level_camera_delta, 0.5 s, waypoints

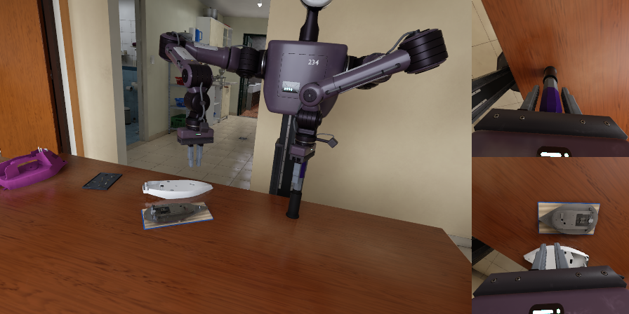R -114 321 843, 0 100 0, -88 0 -48, 15. L 247 342 838, 0 100 0, -57 0 -82, 44. Base. Camera 493, 3 32 95, 100 -8 0

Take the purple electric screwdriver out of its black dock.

R500500500 L501506500500500500460 B500500500
